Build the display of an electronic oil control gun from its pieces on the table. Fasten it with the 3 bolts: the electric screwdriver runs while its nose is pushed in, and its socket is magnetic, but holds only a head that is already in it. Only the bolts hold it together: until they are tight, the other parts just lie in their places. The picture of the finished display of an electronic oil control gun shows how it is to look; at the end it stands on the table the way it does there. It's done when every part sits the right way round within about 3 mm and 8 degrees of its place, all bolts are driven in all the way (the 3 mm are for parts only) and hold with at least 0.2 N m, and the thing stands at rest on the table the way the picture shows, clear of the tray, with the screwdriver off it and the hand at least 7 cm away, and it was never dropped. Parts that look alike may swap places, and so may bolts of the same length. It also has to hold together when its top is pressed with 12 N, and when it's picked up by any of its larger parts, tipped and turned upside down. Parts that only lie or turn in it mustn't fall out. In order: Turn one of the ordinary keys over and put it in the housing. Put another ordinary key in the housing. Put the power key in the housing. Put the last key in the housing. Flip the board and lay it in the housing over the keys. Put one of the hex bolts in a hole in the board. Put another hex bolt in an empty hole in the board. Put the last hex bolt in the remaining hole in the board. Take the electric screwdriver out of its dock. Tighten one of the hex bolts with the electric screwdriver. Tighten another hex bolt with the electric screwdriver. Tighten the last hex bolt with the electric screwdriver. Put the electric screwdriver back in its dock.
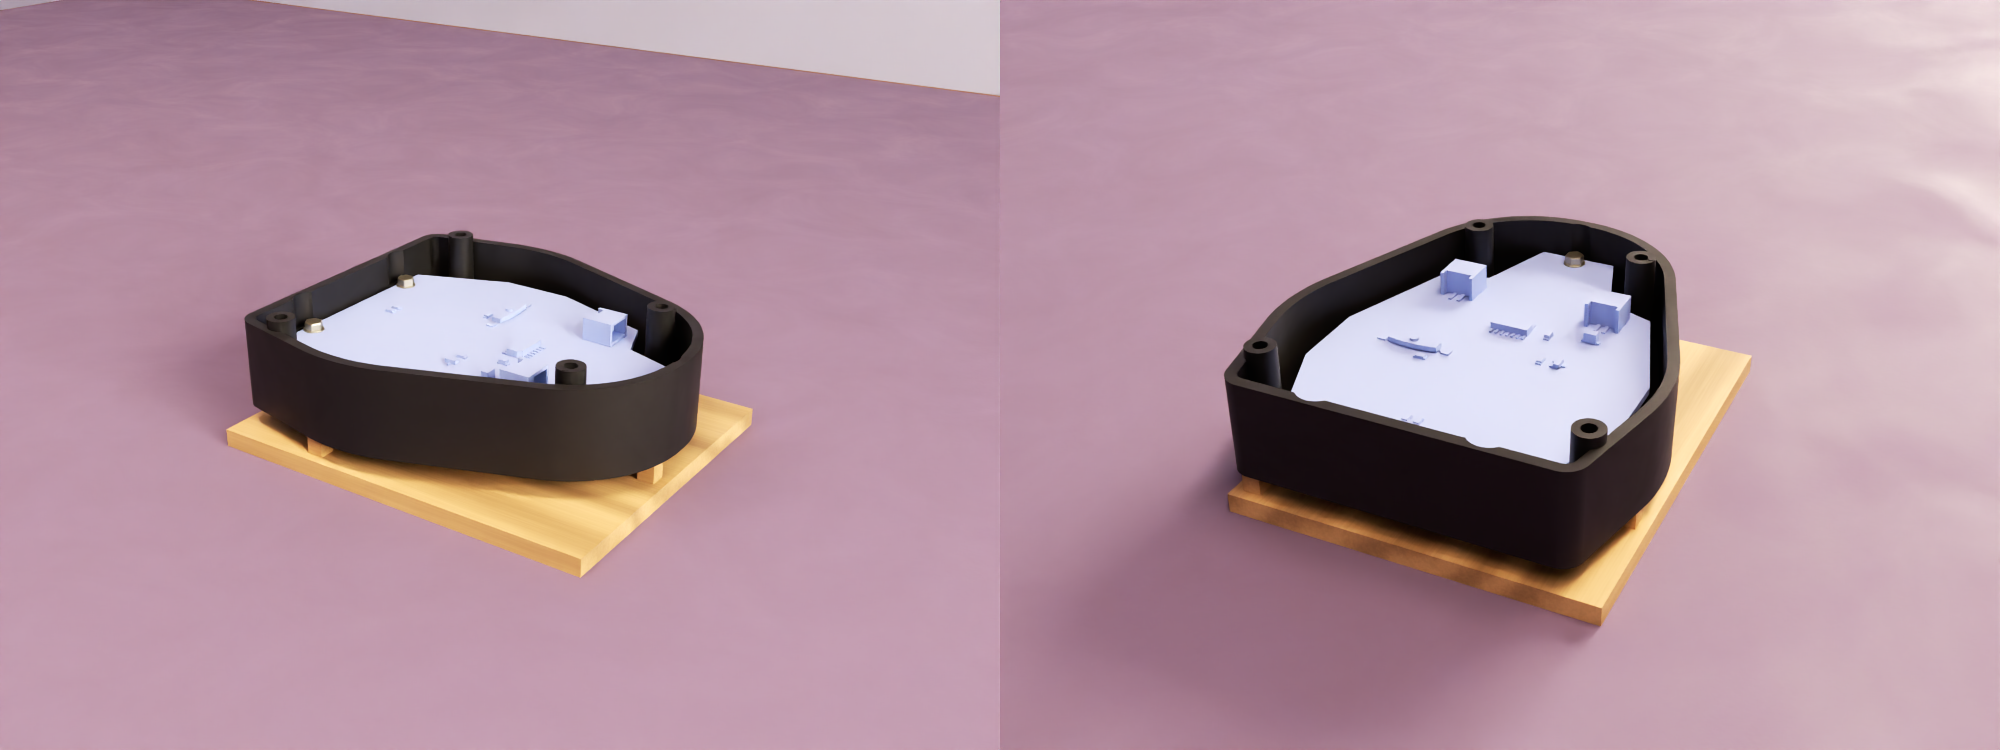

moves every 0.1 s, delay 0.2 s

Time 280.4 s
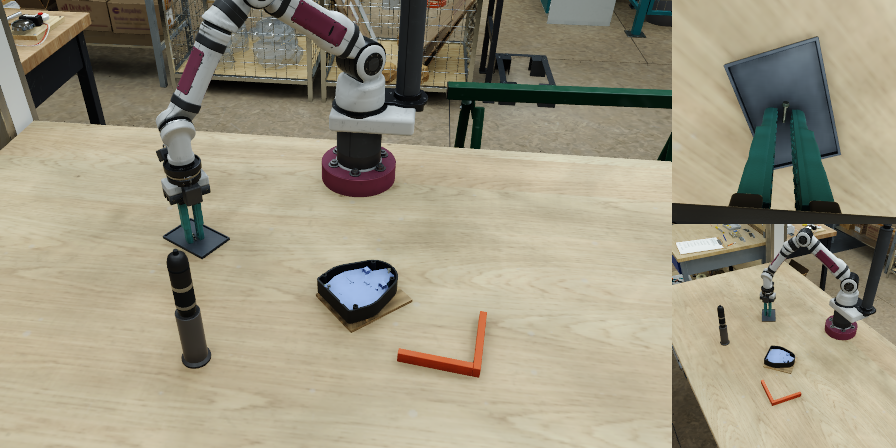C537 R432700501500600500584500554012

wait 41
R500500500
R500495500
R500488500
R500483501498501498500
R500481502496501495500
R499487502493501492500
R498495503490501491500
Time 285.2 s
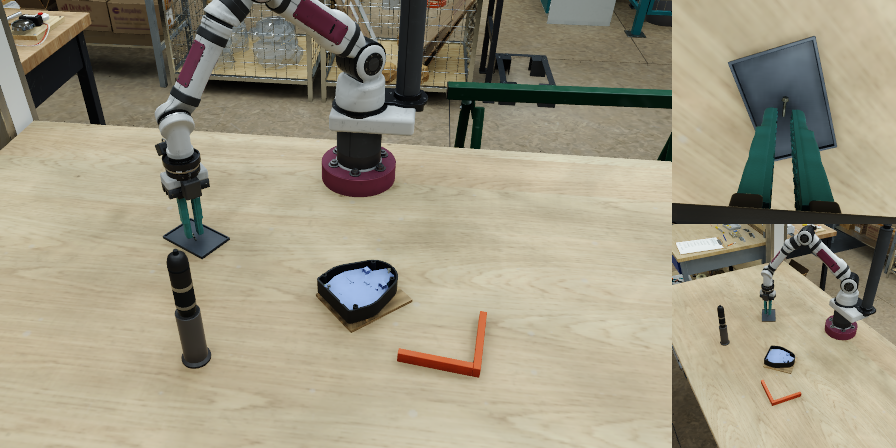C537 R432696501501600499584500554012

R498499504487502491500
R498499504486502493500
R498500503487502495500
R499501502490501497500
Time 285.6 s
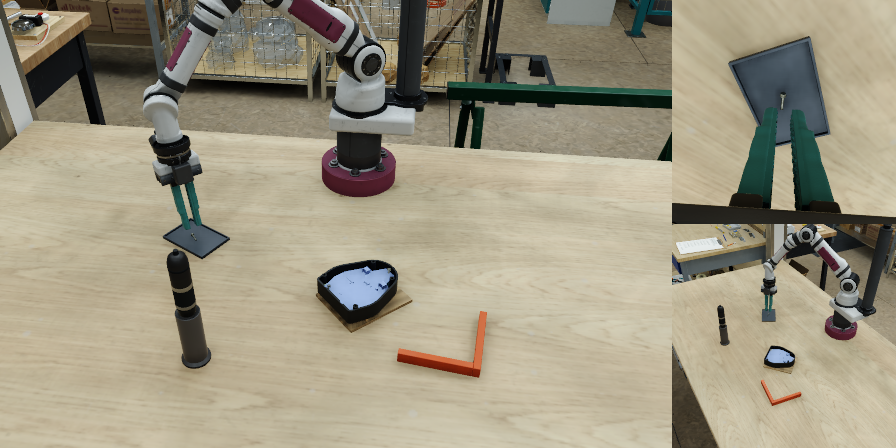C537 R432693502513598485585497552012

R499501501494501499500
hold
R500500500
hold
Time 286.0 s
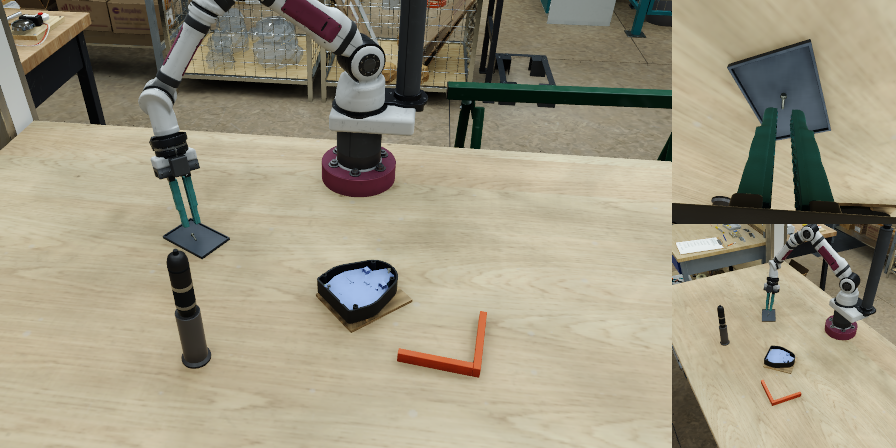C537 R431693503517594471586500551012

hold
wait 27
R500503500498500499500
R500508499494500497500
R500511499492500496500
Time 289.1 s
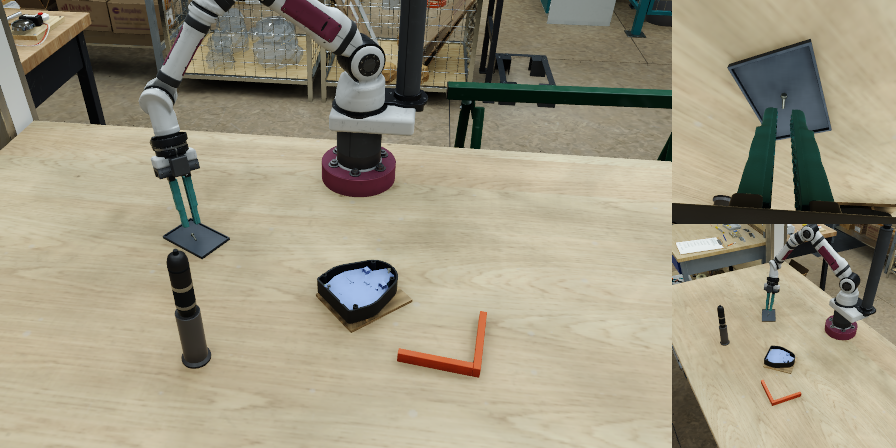C537 R431693503517594470586500551012

R500513499493501496500
R500511500495501498500
R501508500498500499500
R500504500
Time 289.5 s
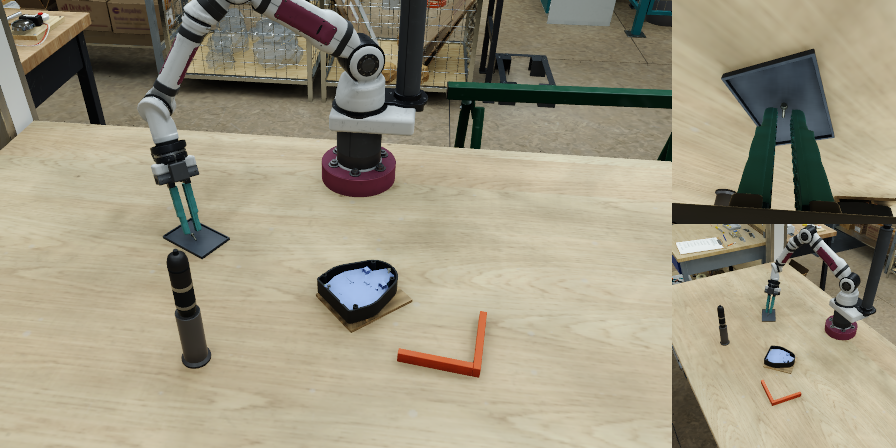C537 R431698503522590462587500550012

hold
hold
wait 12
R500500500500500500488
hold
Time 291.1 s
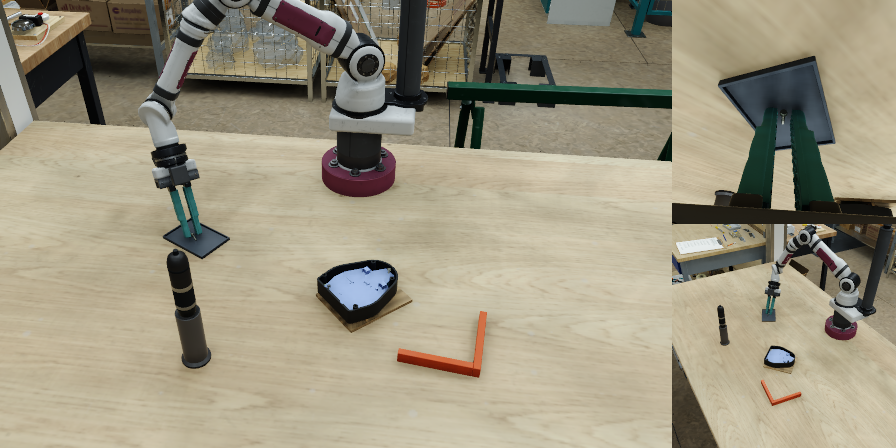C537 R431699503523589461586500550012

hold
hold
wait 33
R500495500
R500488500
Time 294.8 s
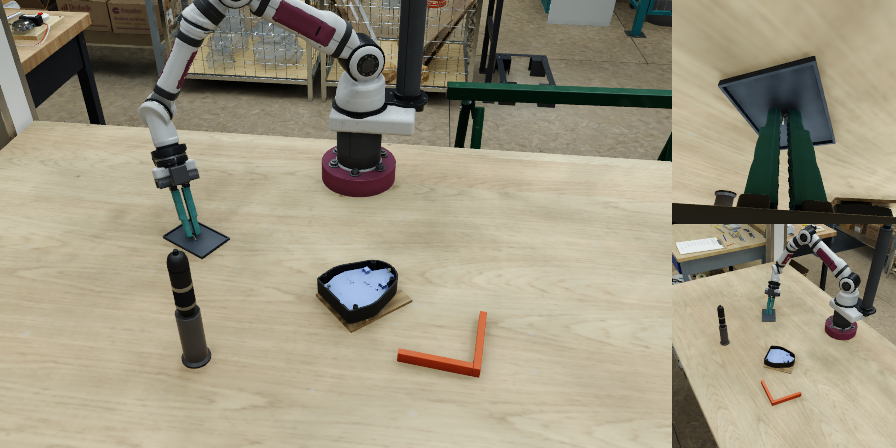C537 R431699503523589461586500550006

R502480498501499500500
R504475496503497499500
R511478492506493499500
R517485487510488499500
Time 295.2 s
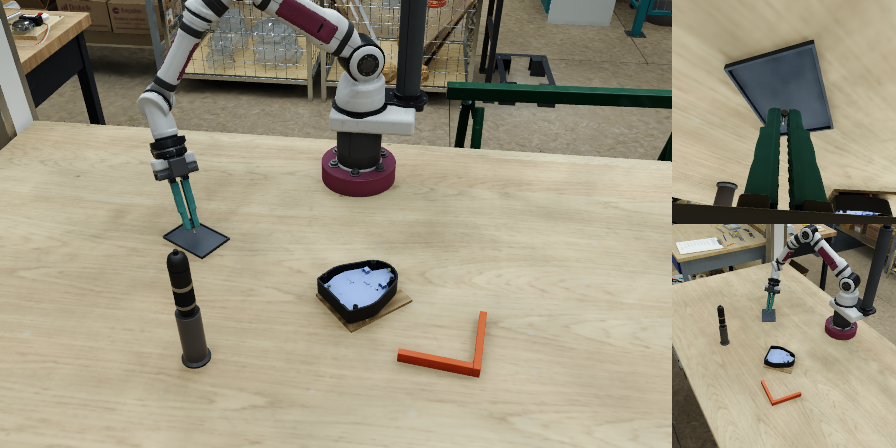C537 R432693502522590462586500551006

R522490484512486499500
R523493484513486500500
R524493483512485502500
R524493482512485503500
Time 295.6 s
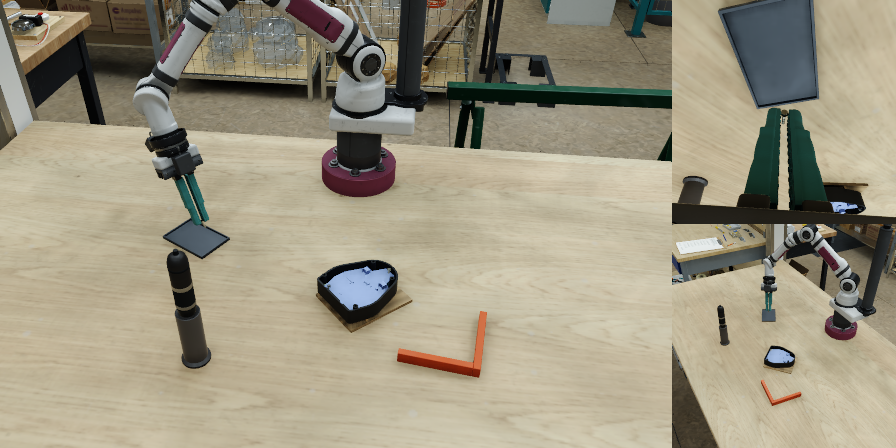C537 R439687497528594480576491564006

R525493482512485504500
R525494481511485505500
R526494481510485506500
R526495482510485507500
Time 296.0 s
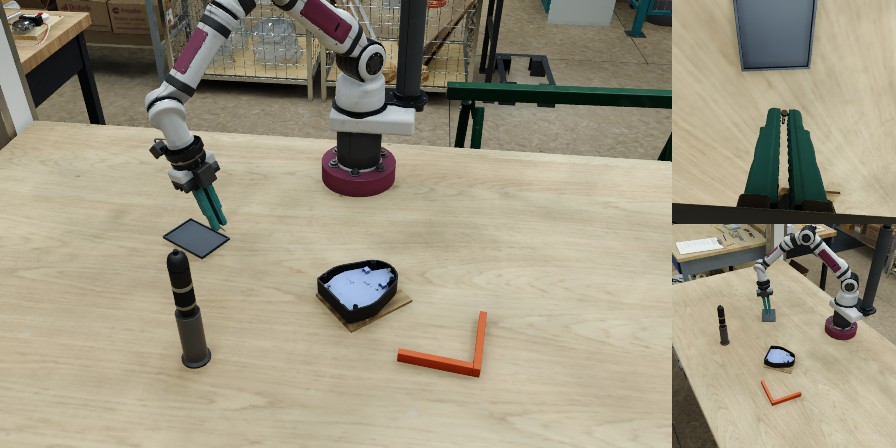C537 R449684489524597503562483577006

R525495481509485509500
R524497480508485510500
R524497480506485510500
R525498480505485510500
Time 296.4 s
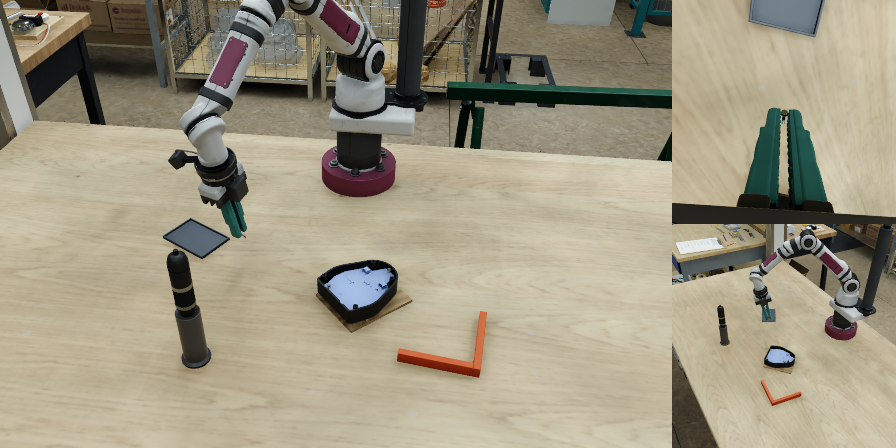C537 R460682481509597521546478586006

R525498481504485511500
R524499481503485511500
R524499482501484511500
R524500483500484511500
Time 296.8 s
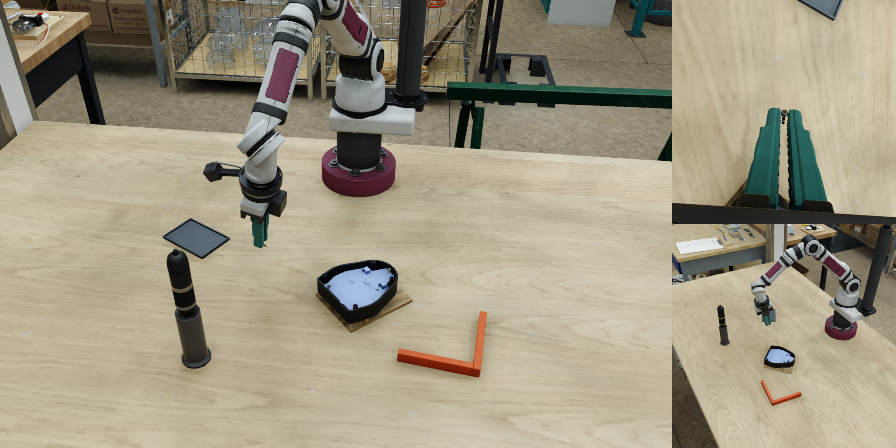C537 R471681473487595528530477593006

R524500483499484511500
R523501482499484510500
R524502482497484510500
R524503482496484510500
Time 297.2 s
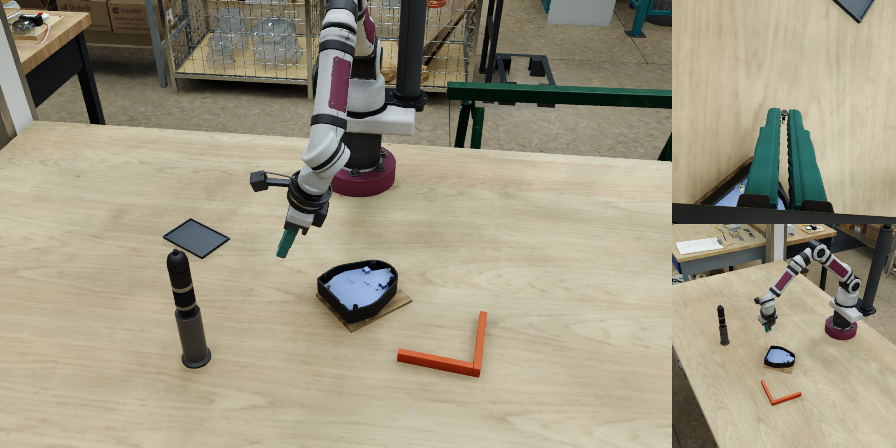C537 R481681466465591522511481598006

R524503482495484509500
R524503482494483508500
R523504482493483507500
R523504482493483507500
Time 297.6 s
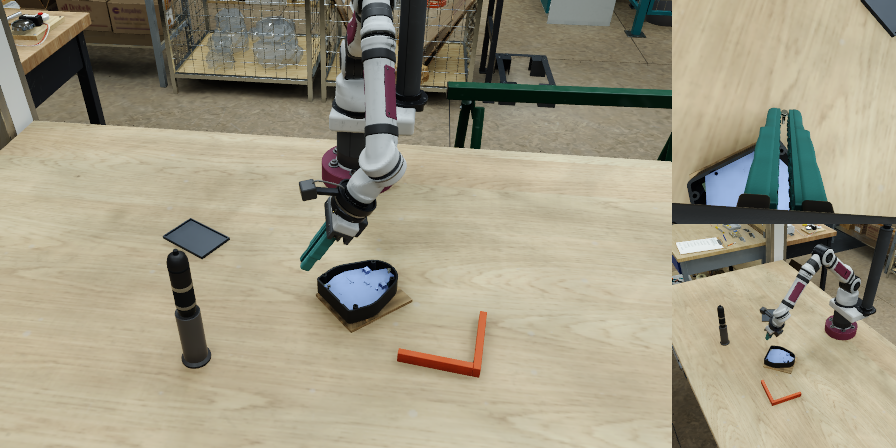C537 R491682458449586507490486599006

R523505483493483506500
R522505483492483505500
R521506484492483504500
R519507485492484503500
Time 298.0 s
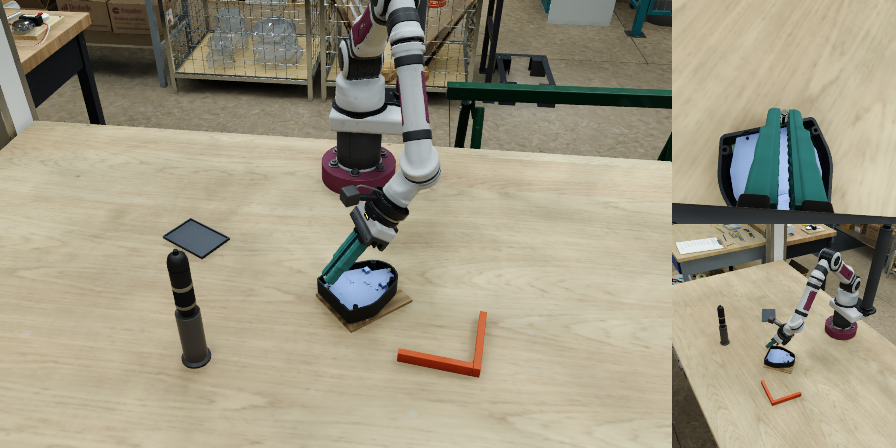C537 R501684451442580484467494594006

R513510490495490502500
R506513496498495501500
R501510499
hold
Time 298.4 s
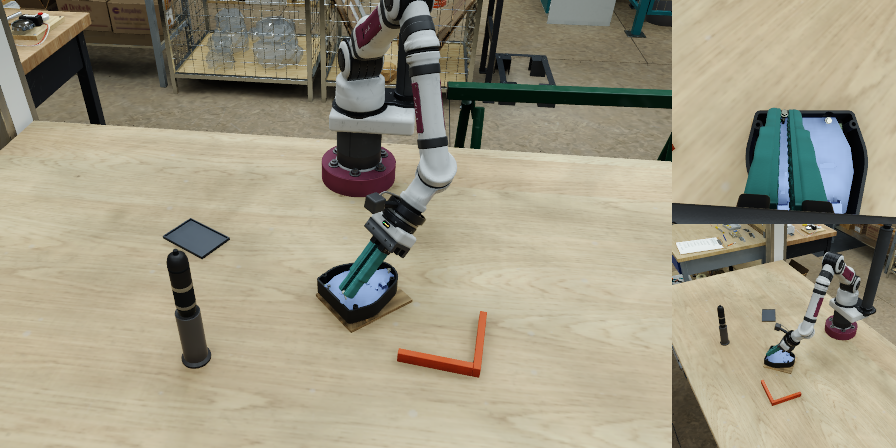C537 R508687446443575467450500587006

hold
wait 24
R499500499
R498501498501499500500
R498502499
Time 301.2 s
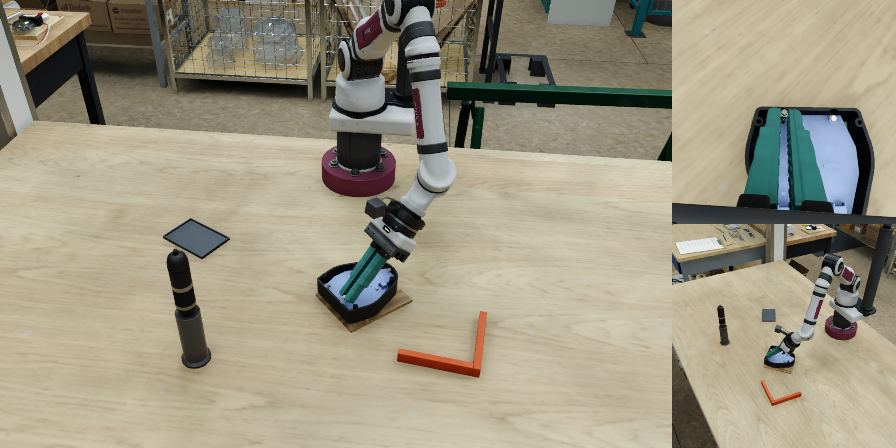C537 R508689446443575466449500586006

hold
R499501500
R499501499
R499500499499500501500
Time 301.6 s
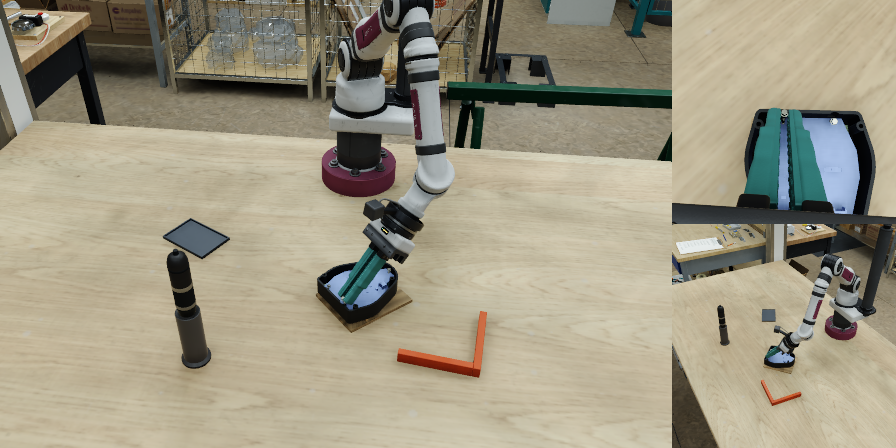C537 R507690445443575466449500586006

R499500499498500504500
R500501500496500508500
R501501500494500511500
R501501500493500511500
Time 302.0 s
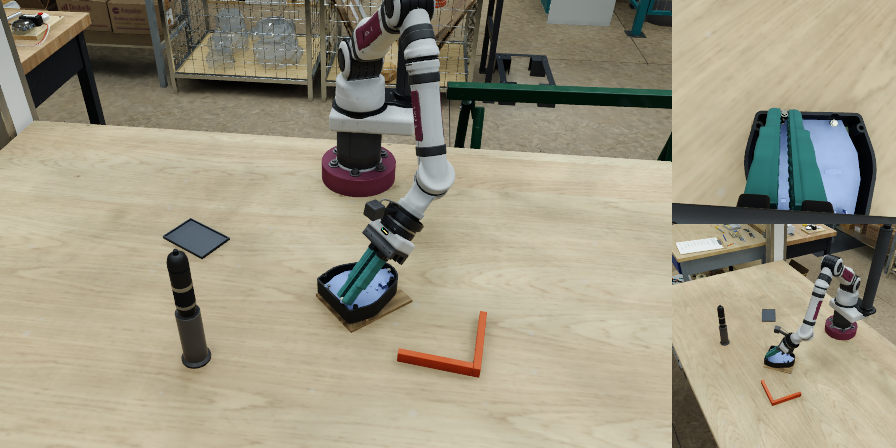C537 R507690445442573465449500586006

R501501500494500510500
R501501501495500508500
R501501501497500505500
hold
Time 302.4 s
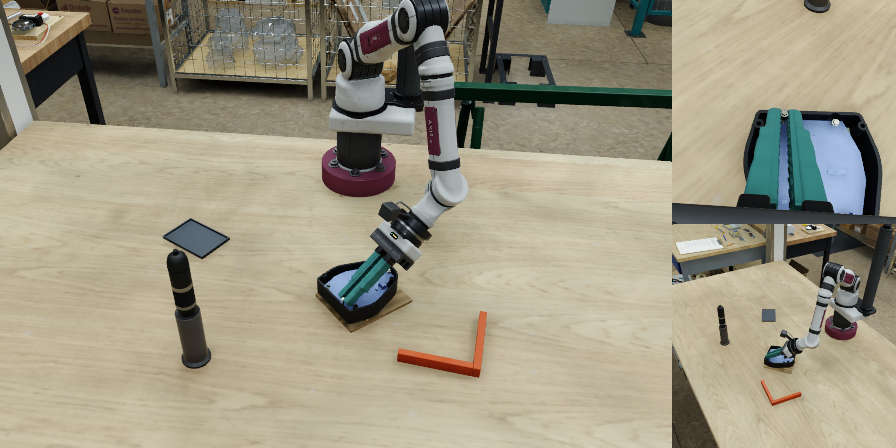C537 R507690445431560459449500586006

R500501500500500501500
hold
hold
hold
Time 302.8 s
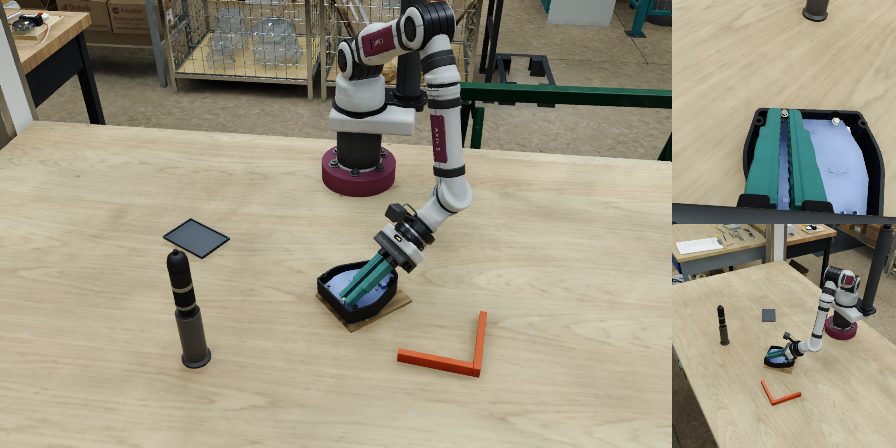C537 R508690445429556458449500586006

hold
hold
hold
hold
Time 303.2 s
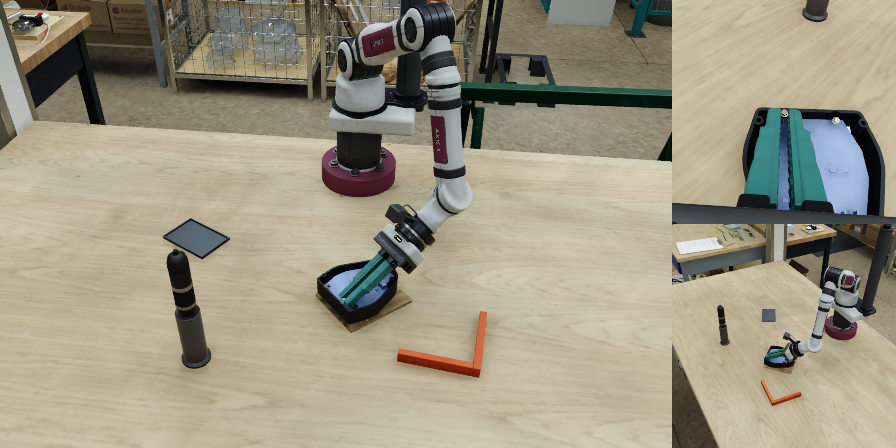C537 R508691445429556458449499586006

hold
hold
hold
R500500500499500501500
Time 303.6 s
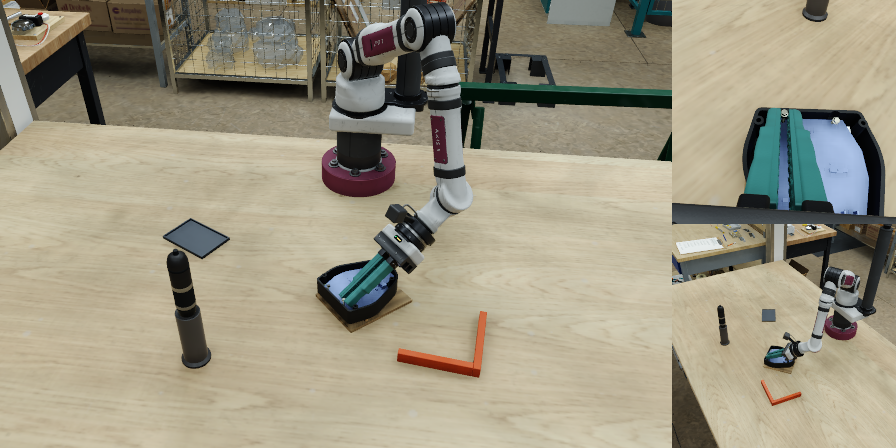C537 R508691445429556458449499586006

R500500500498500502500
R500500500497500504500
R500500500496500506500
R501500500496500506500
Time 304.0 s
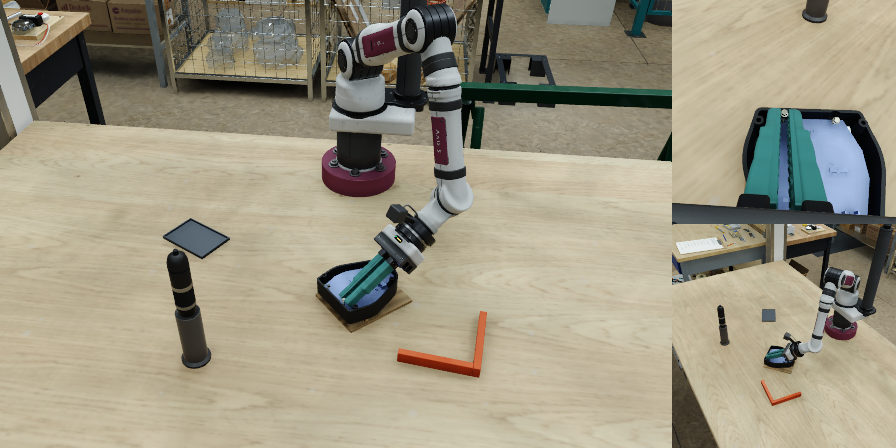C537 R508691445428554457449500586006

R501500500497500505514
R500500500498500503504
hold
hold
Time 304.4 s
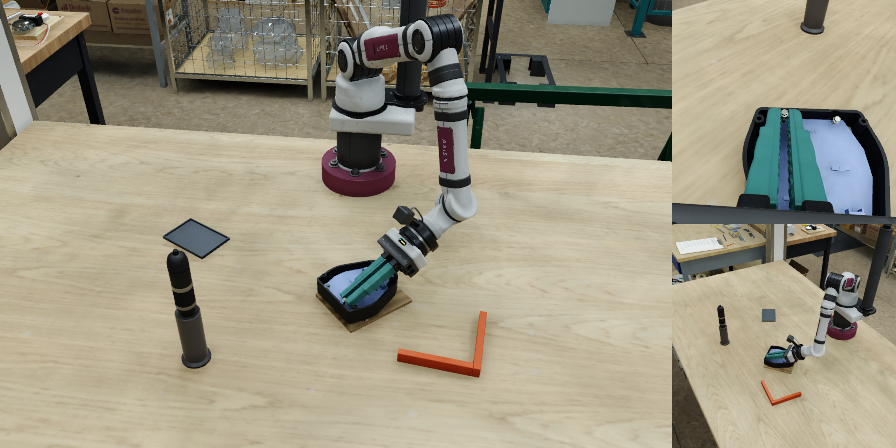C537 R508691445424546455449500586006

hold
hold
hold
hold
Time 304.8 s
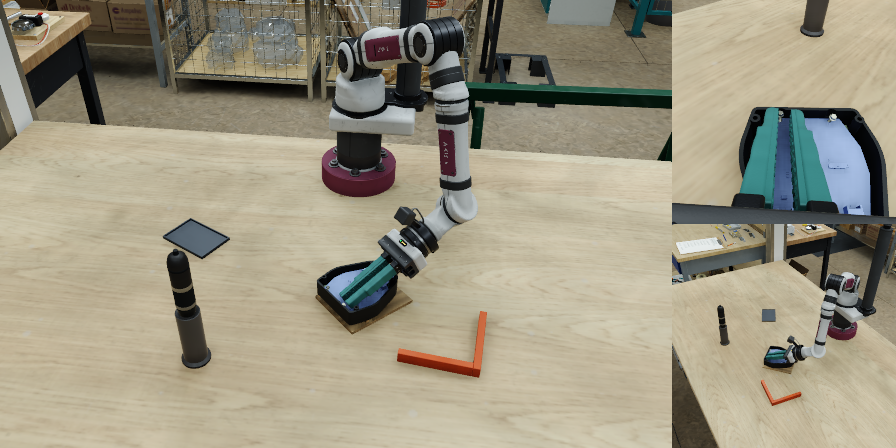C537 R508691445423545454449500586010

hold
hold
hold
hold
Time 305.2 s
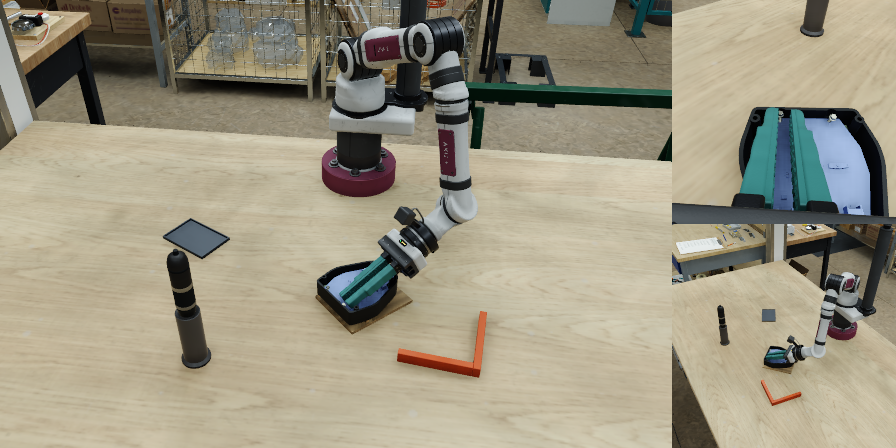C537 R508691445423545454449501586010

hold
hold
hold
hold
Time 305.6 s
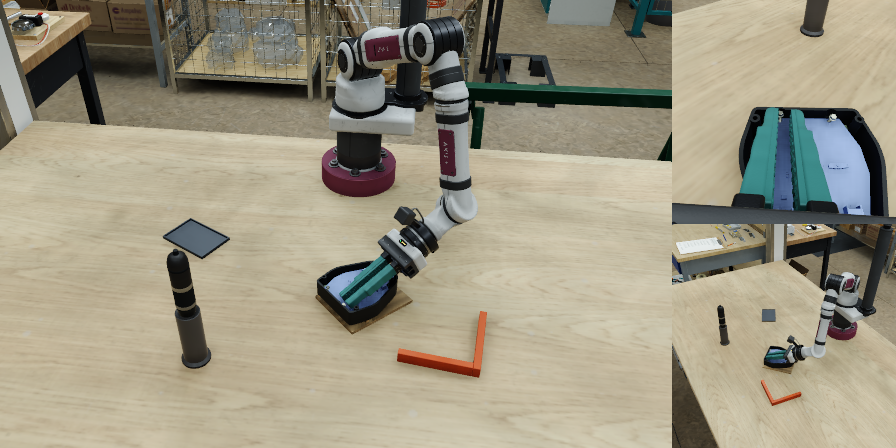C537 R508691446423545454449501586010

hold
hold
hold
hold
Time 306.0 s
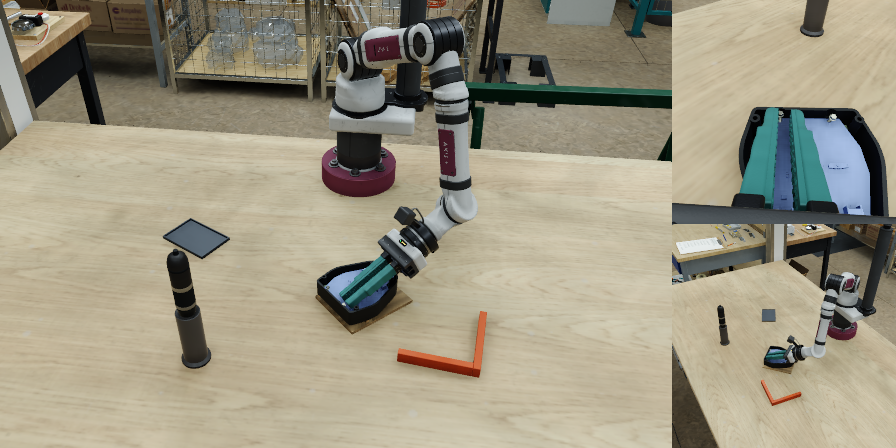C537 R508691446423545454449501586010

hold
hold
hold
hold
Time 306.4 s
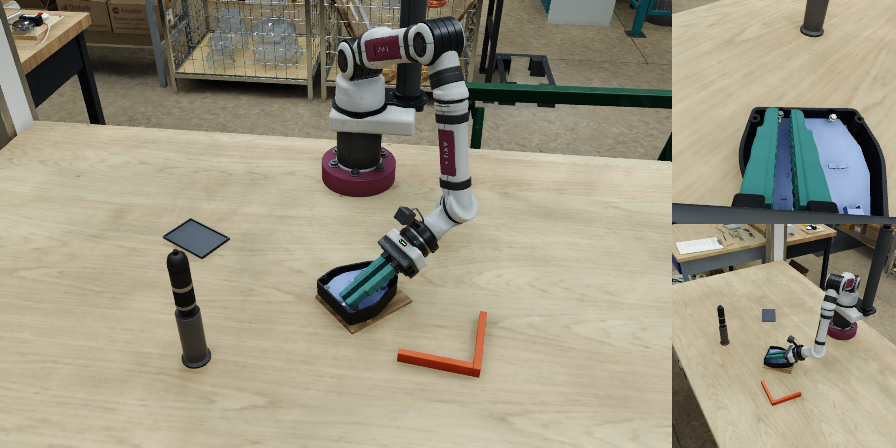C537 R508691446423545454449501586010

hold
hold
hold
hold
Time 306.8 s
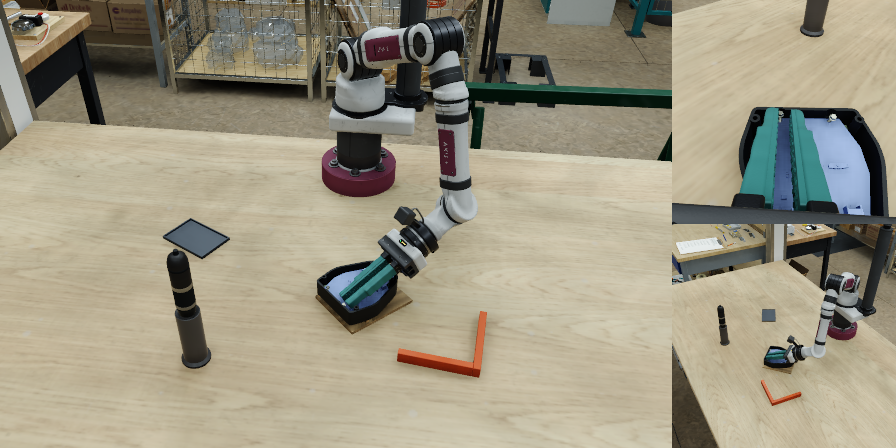C537 R508691446424545454449501586010

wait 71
R500496500
R500486500
R494477499
R481471494501501499500
R469468489501501498500
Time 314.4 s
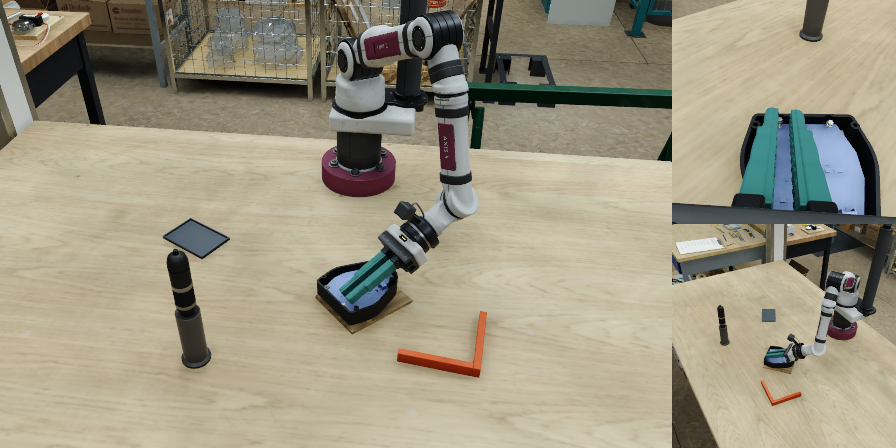C537 R508687445424545454449501586010

R461467486501502498500
R456469486501502499540
R453472486500501499540
R451475486500501500540
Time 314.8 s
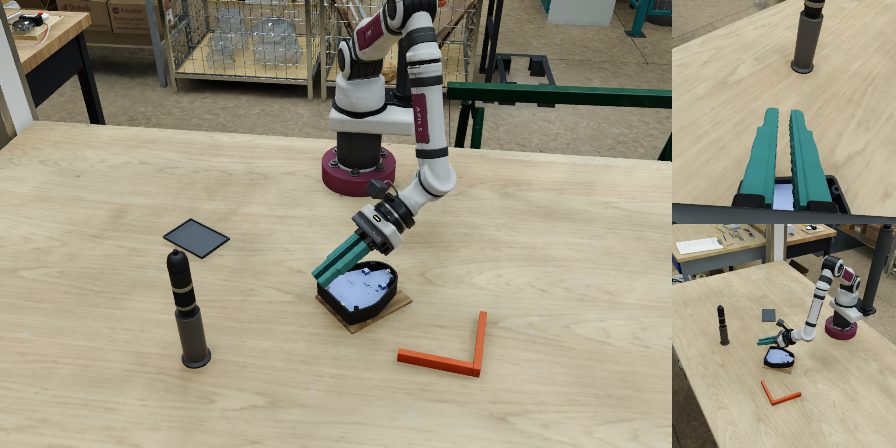C537 R494674441424549456450501587010

R450478485500501501533
R450482484
R450484485499501501500
R455486487499501502500
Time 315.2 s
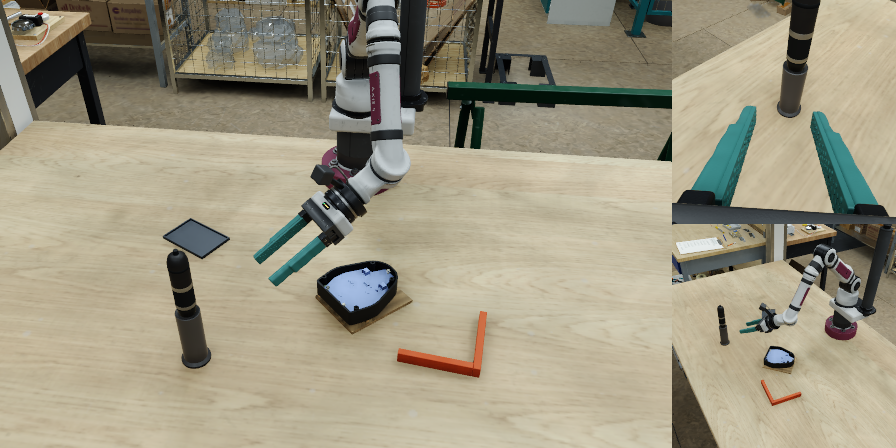C537 R473664434424550458452500587050

R467491490
R481496494
R492499497
hold
